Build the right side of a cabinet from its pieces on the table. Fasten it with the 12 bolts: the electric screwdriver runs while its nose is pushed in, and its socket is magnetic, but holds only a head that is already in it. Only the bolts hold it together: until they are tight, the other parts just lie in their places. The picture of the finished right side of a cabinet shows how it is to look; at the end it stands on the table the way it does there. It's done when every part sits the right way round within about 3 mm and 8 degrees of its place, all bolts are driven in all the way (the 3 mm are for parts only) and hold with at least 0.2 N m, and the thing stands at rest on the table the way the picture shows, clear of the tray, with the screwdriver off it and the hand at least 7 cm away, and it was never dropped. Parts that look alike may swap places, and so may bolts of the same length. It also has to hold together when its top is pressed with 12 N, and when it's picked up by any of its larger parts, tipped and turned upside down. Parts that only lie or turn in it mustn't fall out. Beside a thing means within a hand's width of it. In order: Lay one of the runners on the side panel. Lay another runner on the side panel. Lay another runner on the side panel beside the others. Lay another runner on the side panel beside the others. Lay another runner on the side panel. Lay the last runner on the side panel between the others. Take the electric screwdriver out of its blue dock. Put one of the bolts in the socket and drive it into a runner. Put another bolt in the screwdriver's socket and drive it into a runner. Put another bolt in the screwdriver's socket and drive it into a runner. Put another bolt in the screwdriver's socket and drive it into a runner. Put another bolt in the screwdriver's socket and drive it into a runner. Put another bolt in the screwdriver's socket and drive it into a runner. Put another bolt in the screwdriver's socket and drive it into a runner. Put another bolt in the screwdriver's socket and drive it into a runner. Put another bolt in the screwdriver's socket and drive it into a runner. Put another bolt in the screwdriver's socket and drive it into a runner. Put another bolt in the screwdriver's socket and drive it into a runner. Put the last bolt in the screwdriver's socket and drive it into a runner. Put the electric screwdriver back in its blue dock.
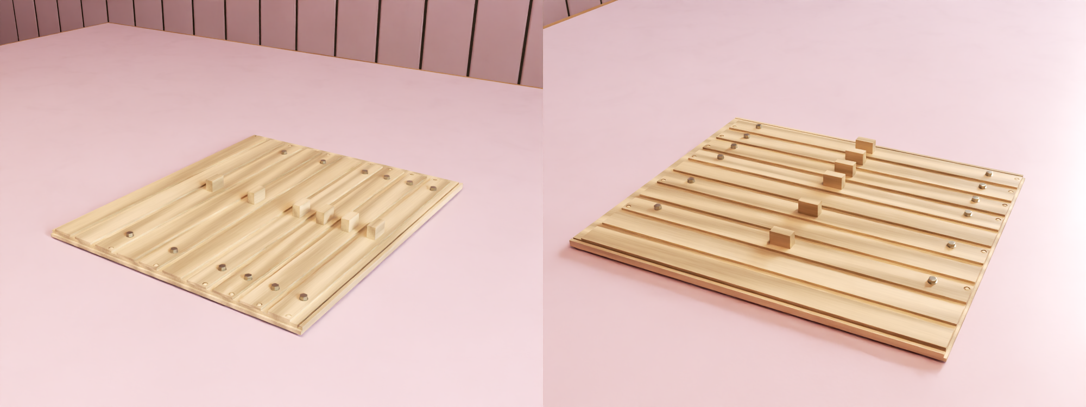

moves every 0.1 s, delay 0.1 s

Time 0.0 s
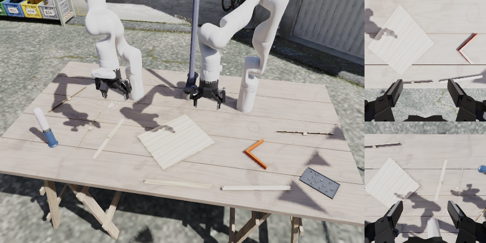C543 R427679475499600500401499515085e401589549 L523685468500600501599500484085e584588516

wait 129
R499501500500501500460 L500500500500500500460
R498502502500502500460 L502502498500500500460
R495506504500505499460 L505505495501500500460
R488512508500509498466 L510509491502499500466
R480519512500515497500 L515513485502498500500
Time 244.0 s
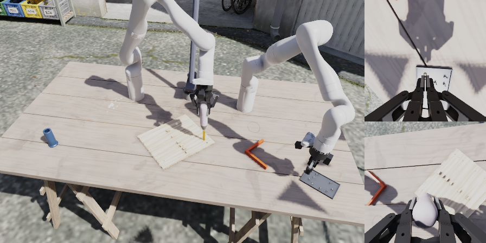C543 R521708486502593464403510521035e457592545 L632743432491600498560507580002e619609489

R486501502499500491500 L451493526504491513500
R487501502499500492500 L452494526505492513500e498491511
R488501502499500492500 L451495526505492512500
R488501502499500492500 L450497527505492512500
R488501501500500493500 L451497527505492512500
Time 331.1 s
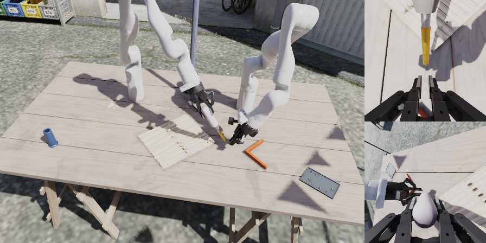C543 R527703478545579459414550502035e444587547 L559744474455589508516500599014e606600496

hold
hold
hold
hold
hold
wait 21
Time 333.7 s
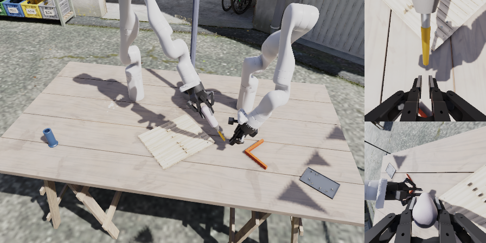C543 R527703478545579459414550502035e444587547 L559744474455589508516500599014e606600496

hold
hold
hold
hold
hold
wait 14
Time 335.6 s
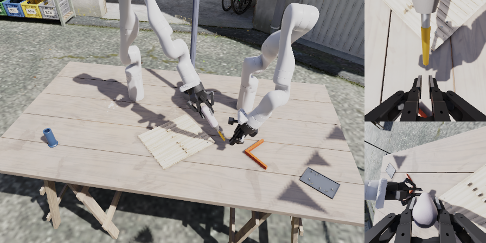C543 R527703478545579459414550502035e444587547 L559744474455589508516500599014e606600496

hold
hold
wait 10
L500500500500500500495
L502499499501499500500
R499498501500500500500 L504498497502497500500
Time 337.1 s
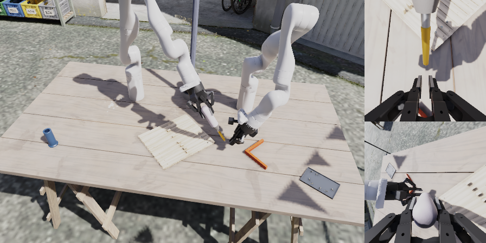C543 R527703478545579459414550502035e444587547 L559744474454589508516500599010e606600496

R499497503501500502500 L510496492504493499500
R499495506501501505500 L516493488507487498500
R500496511502502510500 L522492483509482497500
R500496515502503513500 L526494482511479497500e487500496
R500497517503504515500e527501519 L527496481512478497500
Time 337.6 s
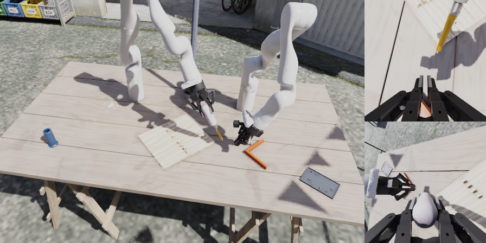C543 R526702481535585461409540505035e449587552 L567741468456589508494488599008e602599496

R501497518503504516500 L526498483511480496500
R502499519503504517500e534507514 L524499485510482496500
R501500518502504517500e537509513 L523499486510482497500
R502500518502503517500e539512512 L524500485510481497500
R502500519503504518500e542516511 L525500483510480496500
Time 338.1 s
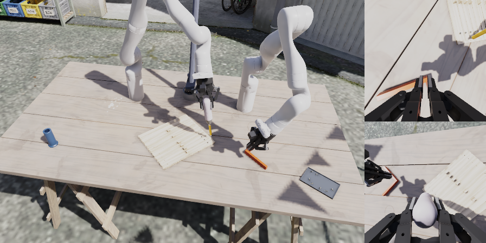C543 R527701491506593464401511513035e466590559 L580740459458590510458471586008e600602492

R502501520503504519500e546520512 L525500483510480496500
R502501519502504518500 L527500482510479496500
R502503517502503517500 L529500482511477495500
R501505515502503515500 L530500481512475495500
R500506511501503511500 L531501480512474495500
